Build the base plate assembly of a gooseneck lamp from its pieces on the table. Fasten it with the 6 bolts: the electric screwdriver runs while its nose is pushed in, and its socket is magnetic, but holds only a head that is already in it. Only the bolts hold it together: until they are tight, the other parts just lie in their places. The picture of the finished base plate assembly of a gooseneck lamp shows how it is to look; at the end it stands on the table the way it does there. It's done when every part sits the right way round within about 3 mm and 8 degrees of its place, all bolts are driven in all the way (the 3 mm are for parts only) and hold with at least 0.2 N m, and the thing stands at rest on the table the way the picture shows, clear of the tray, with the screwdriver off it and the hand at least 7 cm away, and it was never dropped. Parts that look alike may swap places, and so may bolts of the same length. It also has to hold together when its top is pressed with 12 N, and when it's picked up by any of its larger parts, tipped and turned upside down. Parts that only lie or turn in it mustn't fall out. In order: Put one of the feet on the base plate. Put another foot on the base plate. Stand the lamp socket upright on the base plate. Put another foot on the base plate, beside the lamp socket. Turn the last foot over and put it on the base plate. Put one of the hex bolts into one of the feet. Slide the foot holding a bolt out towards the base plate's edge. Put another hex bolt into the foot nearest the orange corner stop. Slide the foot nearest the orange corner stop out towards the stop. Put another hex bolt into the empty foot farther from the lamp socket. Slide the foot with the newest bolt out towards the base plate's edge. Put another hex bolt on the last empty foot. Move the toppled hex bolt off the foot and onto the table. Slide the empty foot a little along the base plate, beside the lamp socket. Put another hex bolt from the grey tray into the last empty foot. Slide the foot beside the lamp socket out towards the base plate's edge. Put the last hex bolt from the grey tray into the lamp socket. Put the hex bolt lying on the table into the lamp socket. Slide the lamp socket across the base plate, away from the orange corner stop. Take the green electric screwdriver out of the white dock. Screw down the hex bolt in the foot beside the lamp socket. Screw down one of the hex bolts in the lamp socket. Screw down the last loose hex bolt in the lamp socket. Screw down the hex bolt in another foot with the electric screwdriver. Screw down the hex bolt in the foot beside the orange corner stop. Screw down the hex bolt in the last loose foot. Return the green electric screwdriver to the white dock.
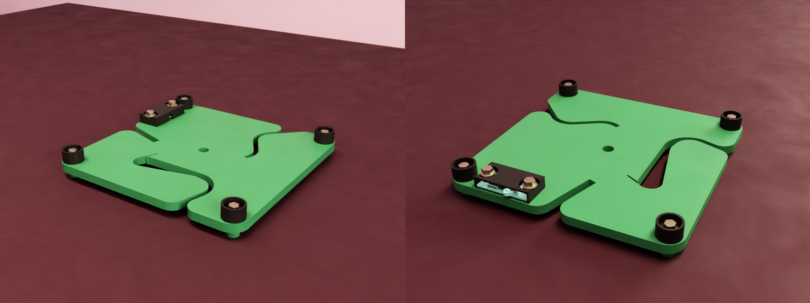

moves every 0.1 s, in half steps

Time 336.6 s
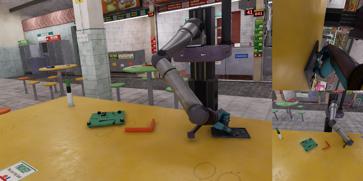C513 R596605475582557497510491599007t518531606i518563607m506544574r490540566l478539560e527526516

hold
hold
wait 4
R499500502
Rt500505500i500495500
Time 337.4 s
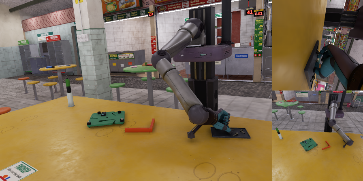C513 R596605475582557497510491599007t518532606i518563608m506544574r490540566l478539560e527526516

hold
R499500502i501495500
Ri501495500
Rt500499500i500498500
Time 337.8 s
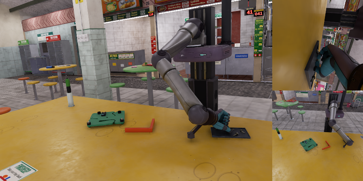C513 R596605475582557497510491599000t517535607i519557608m506544574r490540566l478539560e527526516

Rt500498499i500499499r500500499l501500499
Rm500500498r500500498l501500498
Rt500501499i500498499
Rm500500497r500500498l500500498
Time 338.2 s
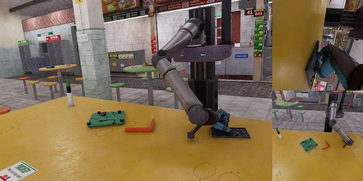C513 R596605475582557497510491599001t517534606i519556607m506544572r490540564l479539558e527526516

hold
hold
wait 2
R501496503
R501494503
